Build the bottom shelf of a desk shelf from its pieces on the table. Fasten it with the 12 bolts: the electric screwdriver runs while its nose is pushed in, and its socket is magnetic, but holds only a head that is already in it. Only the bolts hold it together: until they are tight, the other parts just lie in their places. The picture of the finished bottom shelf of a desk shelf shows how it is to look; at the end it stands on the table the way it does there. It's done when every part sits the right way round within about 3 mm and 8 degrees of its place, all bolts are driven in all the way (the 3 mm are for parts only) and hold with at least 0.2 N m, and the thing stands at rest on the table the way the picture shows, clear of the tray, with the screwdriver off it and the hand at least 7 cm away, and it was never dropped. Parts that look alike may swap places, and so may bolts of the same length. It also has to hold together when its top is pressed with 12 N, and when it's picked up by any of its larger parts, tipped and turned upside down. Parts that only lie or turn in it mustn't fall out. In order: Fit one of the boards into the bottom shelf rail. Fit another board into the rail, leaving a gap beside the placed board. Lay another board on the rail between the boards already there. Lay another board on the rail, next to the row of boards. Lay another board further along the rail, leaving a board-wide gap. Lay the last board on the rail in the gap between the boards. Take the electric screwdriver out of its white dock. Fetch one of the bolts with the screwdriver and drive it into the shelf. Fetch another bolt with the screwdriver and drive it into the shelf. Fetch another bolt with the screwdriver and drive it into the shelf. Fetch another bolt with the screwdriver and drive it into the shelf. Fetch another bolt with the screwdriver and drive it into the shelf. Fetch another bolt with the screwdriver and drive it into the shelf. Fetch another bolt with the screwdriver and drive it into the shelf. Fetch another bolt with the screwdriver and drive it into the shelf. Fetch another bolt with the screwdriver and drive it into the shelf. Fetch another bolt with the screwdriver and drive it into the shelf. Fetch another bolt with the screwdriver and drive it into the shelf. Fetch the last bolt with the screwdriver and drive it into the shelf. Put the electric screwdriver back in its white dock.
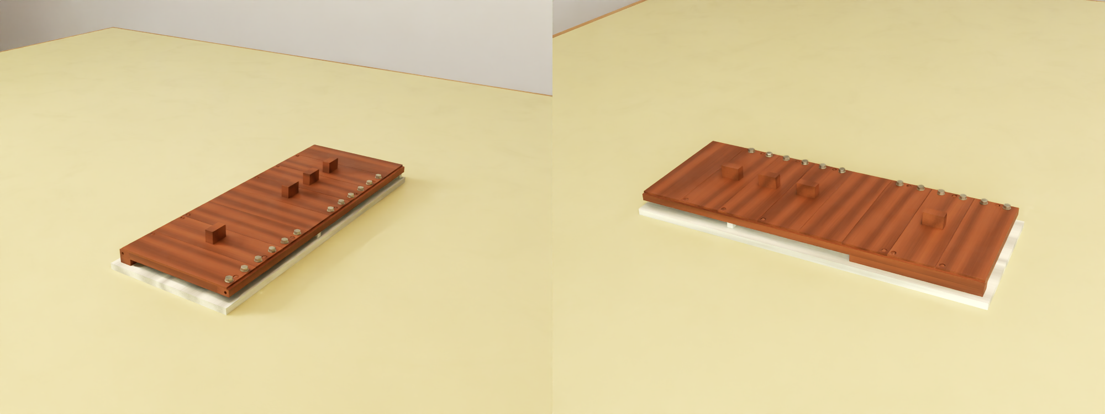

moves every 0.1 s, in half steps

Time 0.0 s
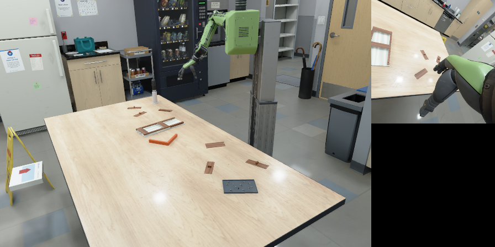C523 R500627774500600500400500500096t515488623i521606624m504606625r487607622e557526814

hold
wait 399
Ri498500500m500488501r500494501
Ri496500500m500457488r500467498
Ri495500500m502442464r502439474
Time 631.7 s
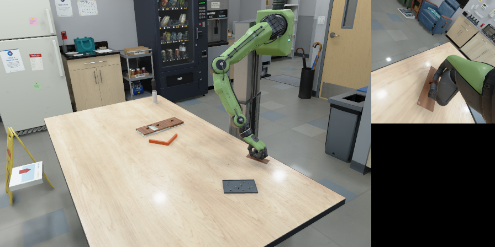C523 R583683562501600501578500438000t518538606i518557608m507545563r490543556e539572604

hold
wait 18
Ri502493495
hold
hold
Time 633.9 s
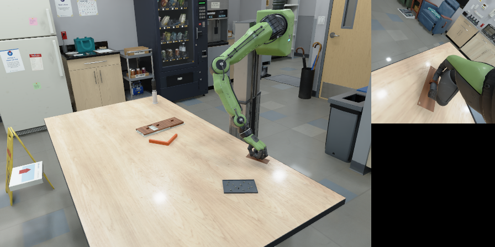C523 R583683562501600501578500438000t518538605i519557607m507545563r490543556e539572604

Rt501506498
hold
hold
hold
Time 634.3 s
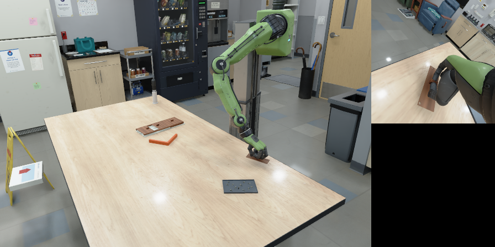C523 R583683562501600501578500438000t518538606i520557607m507545563r490543556e539572604

hold
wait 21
R500498500t502506498
R500488500503498500500
R500476500506496501500
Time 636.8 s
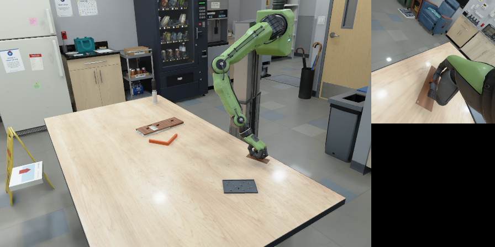C523 R583682562501600502579500438000t519538606i520557607m507545563r490543556e539571603

R500466497510496503500t501506497
R502462496511498504500
R503478498508504507500
R507498492501514507500
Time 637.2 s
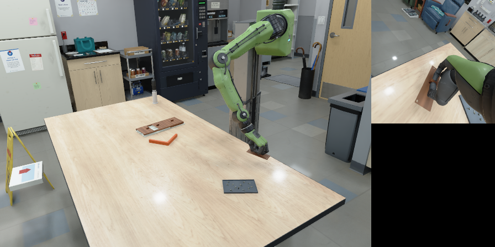C523 R583676561498600508579507439000t519538606i520557607m507545563r490543556e538563595

R513504465495524506500
R518500438492532506500
R517498424492536506500
R514498426491536505500
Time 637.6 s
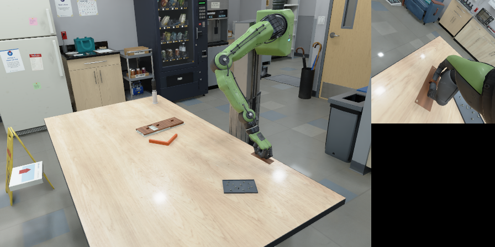C523 R585676551495600505564507423000t519538606i520557607m507545563r490543556e540566594

R510496434491536505500
R506496439491536505500
R504498444491536502500
R503498445491536502500
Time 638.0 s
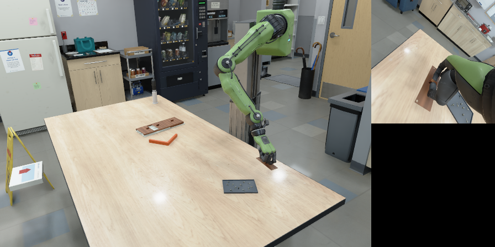C523 R586675538493600500541503409000t519538606i520557607m507545563r490543556e544571592

R501498449491536502500
R499498453491536502500
R496496455491536502500
R497494457493536501500
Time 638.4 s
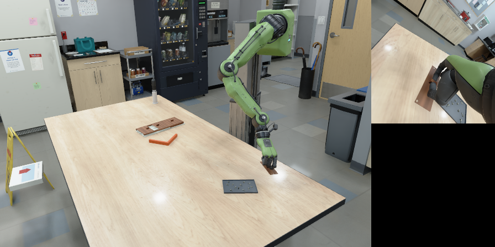C523 R586675528492600496516498401000t519538606i520557607m507545563r490543556e548576591

R496494460493536501500
R495496464493536501500i500494496
R494494466492536499500
R494492466492536499500
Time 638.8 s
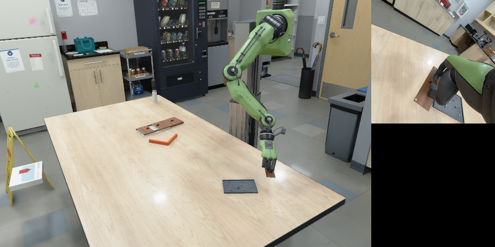C523 R585674520491599494490493401000t519538606i519557607m507545563r490543556e553581590

R494492469492536499500
R494492472493536498500
R495490474493536498500
R496490475493536501500t500506497
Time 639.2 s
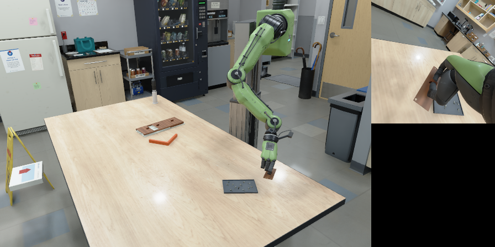C523 R584673515490599491467488406000t519538606i519557607m507545563r490543556e559585589

R496488478493536501500
R497486477492536499500
R497484480492536499500
R497482480492536499500
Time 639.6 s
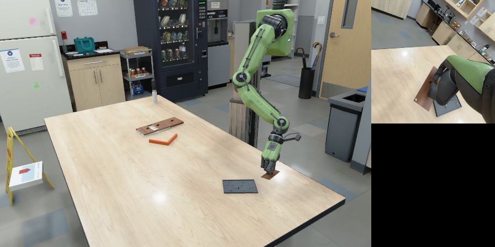C523 R583670509489599489441484421000t519538606i519557607m507545563r490543556e565588586

R498480478492536499500
R498478478492536499500
R500474480492536499500
R500472480492534499500
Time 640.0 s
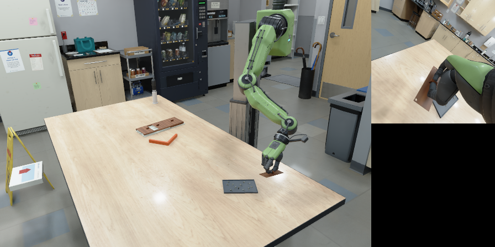C523 R583666505486598486422481441000t519538606i519557607m507545563r490543556e572590582

R499474483492528499500i501494497
R499480488494522499500
R498488494497512500500
Rt500507496i501493496
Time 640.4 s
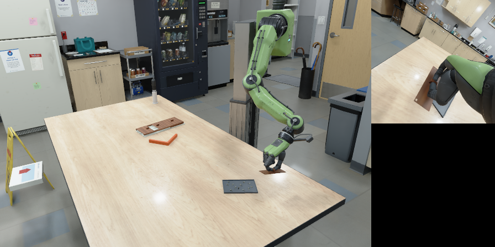C523 R583662502485598484413479455000t519538606i519557607m507545563r490543556e577590579

hold
hold
R500498500500500500500
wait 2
B500500498
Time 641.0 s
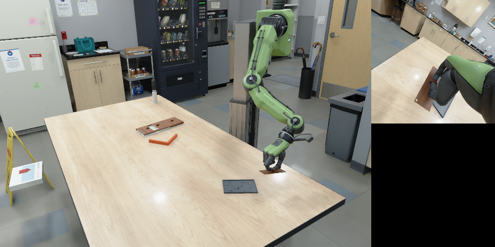C523 R583662502485598484413479455000t519538606i519557607m507545563r490543556e577590579

R494500502498502501500 B500500493
R482502504498504501500 B500500485
R469506506498506504500 B500500476
R462508507498506504500 B500500468
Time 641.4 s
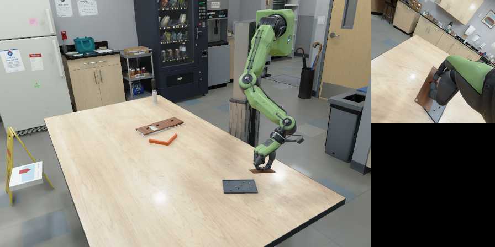C523 R569663505481597485410477462000t519538606i519557607m507545563r490543556e572590581

R462506507498506504500 B500500462
R465506510498506504500 B500500455
R466506511498506504500 B500500449
R467506513498506504500 B500500442
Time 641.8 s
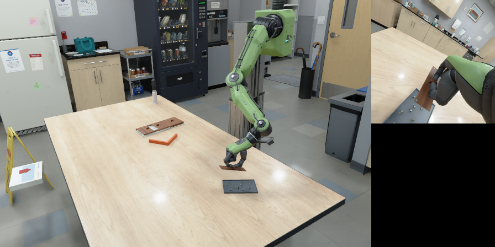C523 R539664515476596487406474479000t519538606i519557607m507545563r490543556e558589589

R469506512498506504500 B500500437
R471506515498506504500 B500500432
R474506515500506503500 B500500427
R477504516500506503500 B500500423
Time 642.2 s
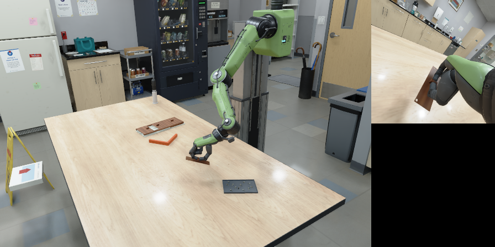C523 R502665538471596493404471503000t519538606i519557607m507545563r490543556e541589603

R481504515500504503500 B500500420
R484502512500502503500 B500500418
R489502511500502503500 B500500415
R491502512 B500500414
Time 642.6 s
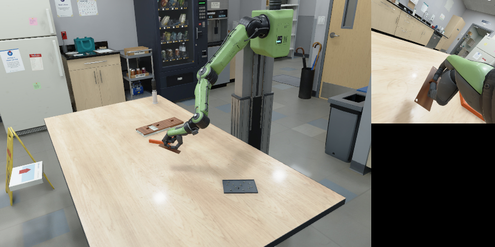C523 R470666573469595501409470528000t519538606i519557607m507545563r490543556e525589623

R493502511501502502500 B500500412
R495500506t499507496 B500500412
B500500414
R502498499 B500500416
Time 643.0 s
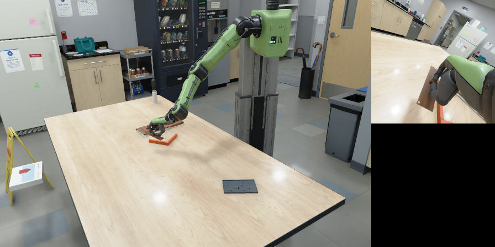C523 R448666614470595510419470550000t518538606i519557607m507545563r490543556e515589648

R504498495 B500500418
R505496491t501507496 B500500420
R507496489500498500500 B500500423
R506496485499496498500 B500500427
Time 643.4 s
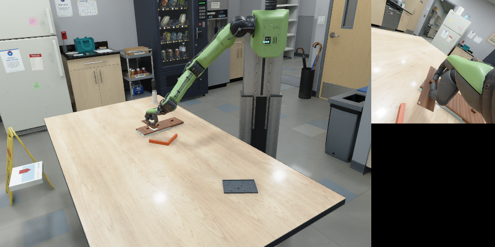C523 R438666653473595515432470567000t518538606i519557607m507545563r490543556e511589673

R505496481 B500500433
R504494476497496500500 B500500439
R506494472499496498500 B500500445
R505492471499496498500 B500500450
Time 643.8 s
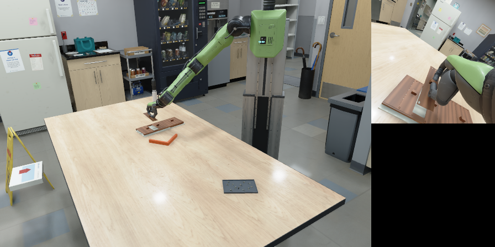C523 R437665679477596518443472577000t518538606i519557607m507545563r490543556e512589691

R503494468498494497500 B500500457
R501494469498494497500 B500500464
R500492464496494498500 B500500471
R501492462496494498500 B500500478
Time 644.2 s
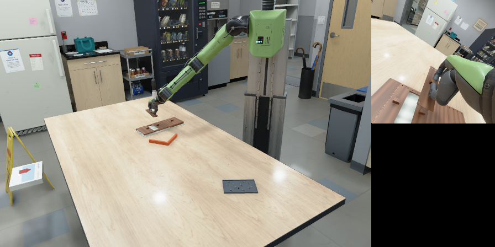C523 R438663690480596517447475581000t518538606i519557607m507545563r490543556e514589701

R501492462498494497500 B500500486
R501492459498492497500
R501492462496492498500
R501494469496494498500
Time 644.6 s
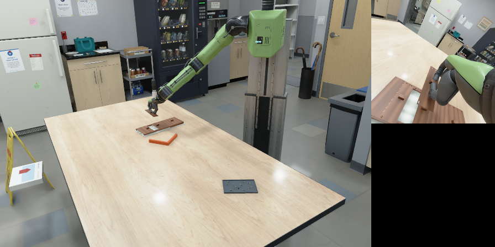C523 R438662685481597514443478579000t518538606i519557607m507545563r490543556e514590702

R500496480
R500498490499498498500
hold
hold
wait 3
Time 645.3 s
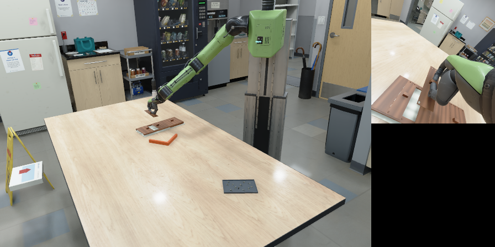C523 R438662683482598513442479579000t518538606i519557607m507545563r490543556e514590701

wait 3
R500502500
R500516500e500516500
R502532499e500534500
R502548499e500550500
